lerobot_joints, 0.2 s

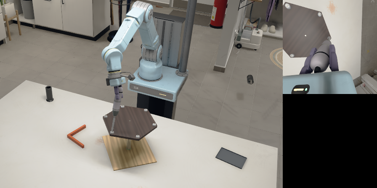R joints -1 30 -6 89 22 52 46, 666 41 380, 36 34 -87, 92 1 39, 34. Torso joints 588. Base. Camera 1850 564 1266, -79 -27 -56, -36 93 6
{"j1.pos": -1.5, "j2.pos": 30.0, "j3.pos": -6.1, "j4.pos": 89.5, "j5.pos": 21.8, "j6.pos": 52.0, "j7.pos": 46.3, "grip.pos": 47, "t1.pos": 588.1, "forward.pos": 0.0, "left.pos": 0.0, "turn_left.pos": 0.0}

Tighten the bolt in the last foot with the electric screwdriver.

{"j1.pos": -1.7, "j2.pos": 29.4, "j3.pos": -6.4, "j4.pos": 89.2, "j5.pos": 21.2, "j6.pos": 52.9, "j7.pos": 46.6, "grip.pos": 1, "t1.pos": 588.2, "forward.pos": 0.0, "left.pos": 0.0, "turn_left.pos": 0.0}
